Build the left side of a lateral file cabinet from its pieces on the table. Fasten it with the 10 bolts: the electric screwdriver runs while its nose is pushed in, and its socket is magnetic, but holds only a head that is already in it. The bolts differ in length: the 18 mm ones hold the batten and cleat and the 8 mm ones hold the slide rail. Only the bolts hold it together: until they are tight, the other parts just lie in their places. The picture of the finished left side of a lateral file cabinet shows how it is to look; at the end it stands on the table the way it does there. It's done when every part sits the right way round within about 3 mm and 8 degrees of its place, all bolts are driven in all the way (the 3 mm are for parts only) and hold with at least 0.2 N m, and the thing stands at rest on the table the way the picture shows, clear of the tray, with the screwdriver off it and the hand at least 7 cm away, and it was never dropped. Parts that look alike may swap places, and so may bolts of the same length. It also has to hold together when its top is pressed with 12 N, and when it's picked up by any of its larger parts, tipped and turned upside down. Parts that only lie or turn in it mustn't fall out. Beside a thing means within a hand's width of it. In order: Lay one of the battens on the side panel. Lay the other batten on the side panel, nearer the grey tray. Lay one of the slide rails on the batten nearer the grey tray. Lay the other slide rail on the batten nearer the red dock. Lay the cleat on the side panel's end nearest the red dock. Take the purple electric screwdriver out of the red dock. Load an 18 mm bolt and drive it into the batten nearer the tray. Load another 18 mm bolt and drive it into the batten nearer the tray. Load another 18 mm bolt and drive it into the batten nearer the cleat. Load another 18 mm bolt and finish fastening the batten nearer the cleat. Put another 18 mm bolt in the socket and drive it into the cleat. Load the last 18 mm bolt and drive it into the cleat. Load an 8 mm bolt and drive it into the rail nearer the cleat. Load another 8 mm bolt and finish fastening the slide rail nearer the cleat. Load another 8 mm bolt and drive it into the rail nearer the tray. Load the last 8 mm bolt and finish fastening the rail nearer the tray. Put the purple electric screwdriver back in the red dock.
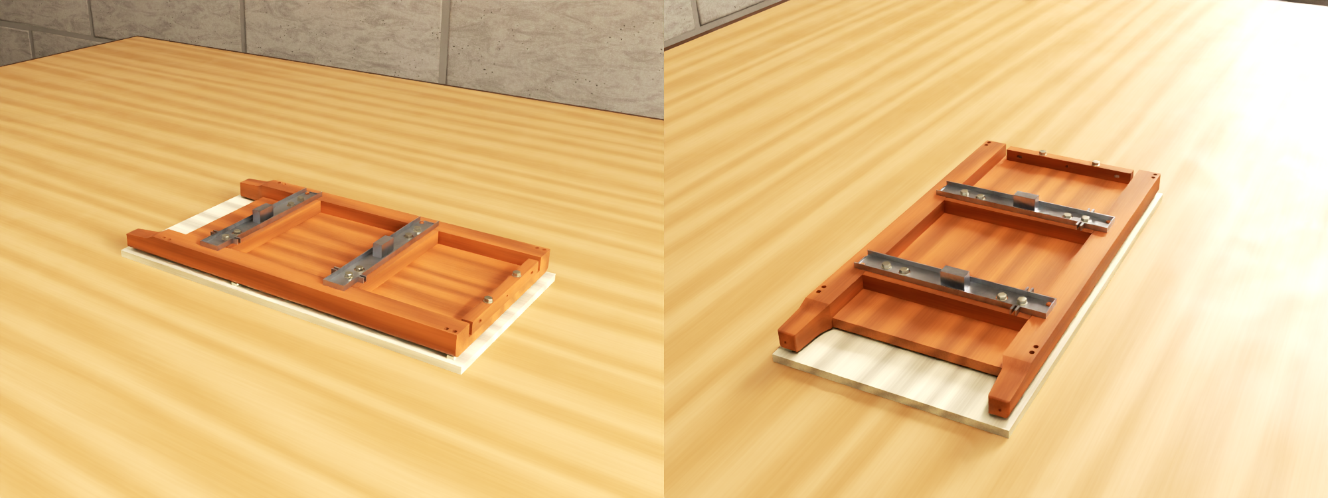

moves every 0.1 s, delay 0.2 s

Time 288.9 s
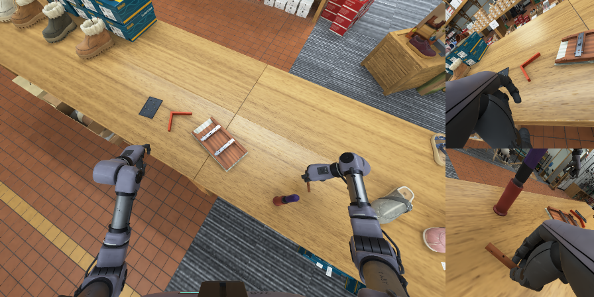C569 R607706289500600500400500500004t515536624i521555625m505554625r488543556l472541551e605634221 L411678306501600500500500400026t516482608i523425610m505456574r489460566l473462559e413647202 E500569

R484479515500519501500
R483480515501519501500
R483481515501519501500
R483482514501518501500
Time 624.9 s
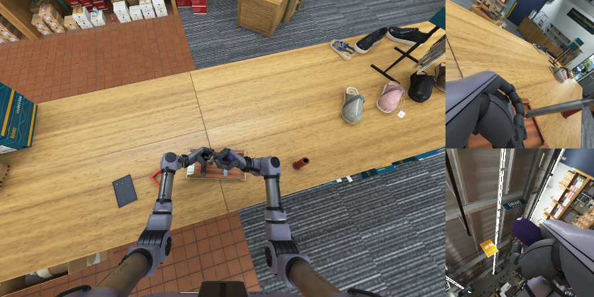C569 R494646285417481447461452579000t535564603i521539566m505538566r489534562l474531559e550652213 L494694307590530467473480406000t515460608i521449609m505456567r488458559l473461554e447651221 E500569

Ri500506493m501509492r501508492l499509488 L500500502496511504500
Ri500506493m501509491r501508491l499509488 L501499501497512504500
Ri500506493m501509491r501508491l499509488 L501499501497512503500
Ri500506493m501509491r501508491l499509488 L500501502496512503500
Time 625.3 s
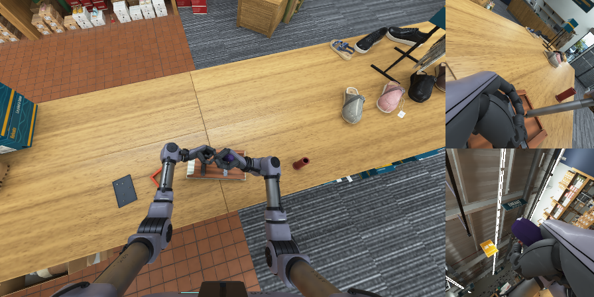C569 R494646285417481447461452579000t535564603i521539566m505538566r489534562l474531559e550652213 L493694306581533451458473413000t516460608i521449609m505456567r488458559l473461554e448648230 E500569

Ri500506493m501509491r501508492l499509488 L500500502496512504500
Ri500506493m501509491r501508492l499509488 L501498501497511504500
Ri500506493m501509491r501508492l499509488 L501499501497511504500
Ri500506493m501509491r501508491l499509488 L501501502496512503500
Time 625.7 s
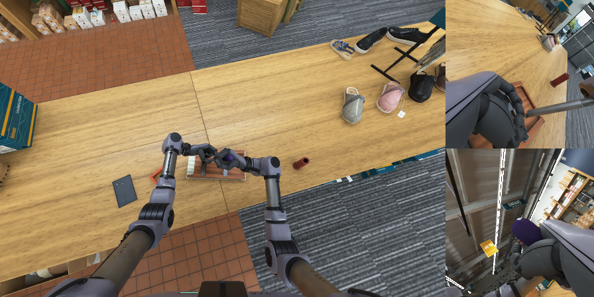C569 R494646285417481447461452579000t535564603i521539566m505538566r489534562l474531559e550652213 L493694306569533436445466424000t516460608i521449609m505456567r488458559l473461554e449644242 E500569

Ri500506493m501509491r501508491l499509488 L501500502496512503500
Ri500506493m501509491r501508491l499509488 L501498501497512504500
Ri500506493m501509491r501508492l499509488 L501499500498509503500
Ri500506493m501509491r501508492l499509488 L500501501
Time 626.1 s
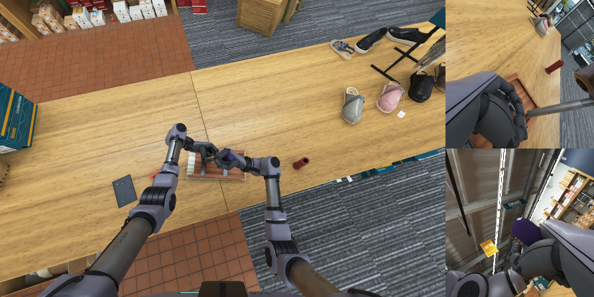C569 R494646285417481447461452579000t535564603i521539566m505538566r489534562l474531559e550652213 L493694306555532423435459436000t516460608i521449609m505456567r488458559l473461554e452636254 E500569

Ri500506493m501509491r501508492l499509488 L499502501
Ri500506493m501509491r501508492l499509488 L498503500
Ri500506493m501509491r501508491l499509488
Ri500506493m501509491r501508491l499509488
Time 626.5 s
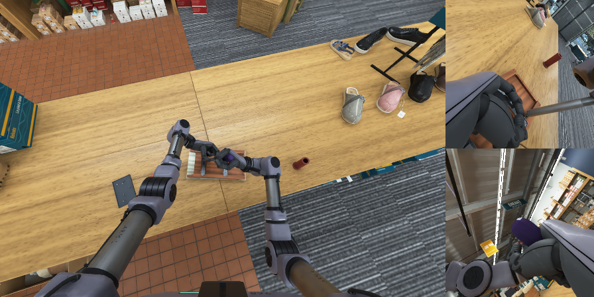C569 R494646285417481447461452579000t535564603i521539566m505538566r489534562l474531559e550652213 L493695306550532420432457441000t516460608i521449609m505456567r488458559l473461554e453630261 E500569

Ri500506493m501509492r501508491l499509488
Ri500506493m501509492r501508492l499509488
Ri500506493m501509492r501508492l499509488
Ri500506493m501509491r501508492l499509488
Ri500506493m501509491r501508491l499509488
Ri500506493m501509491r501508491l499509488
Ri500506493m501509491r501508491l499509488
Ri500506493m501509491r501508492l499509488
Ri500506493m501509491r501508492l499509488 L500501500500499500500
Ri500506493m501509491r501508492l499509488 L500501501501493499500
Ri500506493m501509491r501508491l499509488 L498500500503487497500
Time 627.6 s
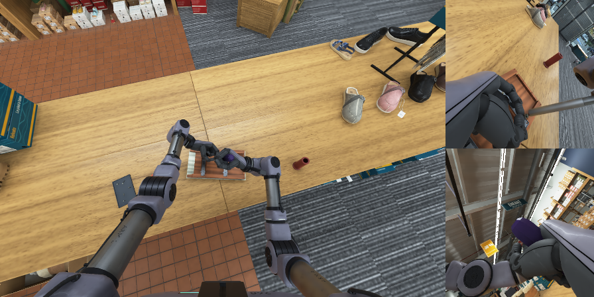C569 R494646285417481447461452579000t535564603i521539566m505538566r489534562l474531559e550652214 L492695306550532420432457440000t516460608i521449609m505456567r488458559l473461554e453630261 E500569

Ri500506493m501509491r501508491l499509488 L497500497503484496500
Ri500506493m501509491r501508491l499509488 L498500498503483496500
Ri500506493m501509491r501508492l499509488 L499500499503483495500
Ri500506493m501509491r501508492l499509488 L499501499504483495500
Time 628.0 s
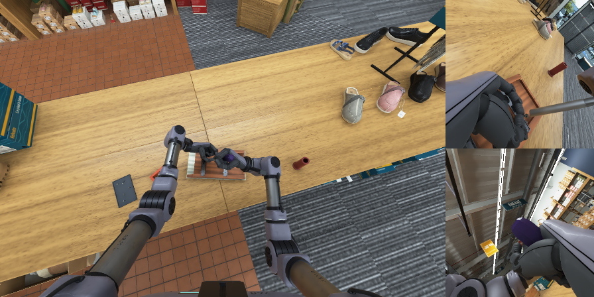C569 R494646285417481447461452579000t535564603i521539566m505538566r489534562l474531559e550652214 L492695306563533430441461429000t516460608i521449609m505456567r488458559l473461554e450639249 E500569

Ri500506493m501509492r501508492l499509488 L498501498504482495500
Ri500506493m501509492r501508492l499509488 L498500498503482495500
Ri500506493m501509491r501508491l499509488 L499500498503483496500i500503498
Ri500506493m501509491r501508491l499509488 L500500499503483496500
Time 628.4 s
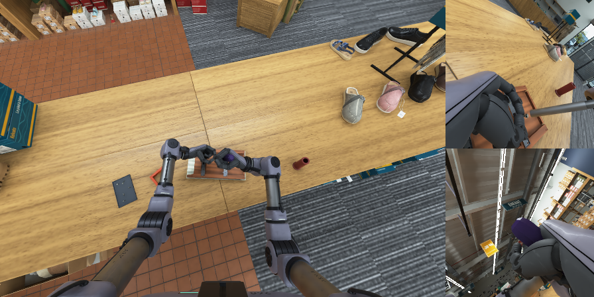C569 R494646285417481447461452579000t535564603i521539566m505538566r489534562l474531559e550652214 L493695307581531450459469414000t516460608i521449609m505456567r488458559l473461554e448647233 E500569

Ri500506493m501509491r501508491l499509488 L500501498503483495500
Ri500506493m501509491r501508492l499509488 L500500498504483495500
Ri500506493m501509491r501508492l499509488 L500500498504483496500
Ri500506493m501509491r501508492l499509488 L500500498503483496500
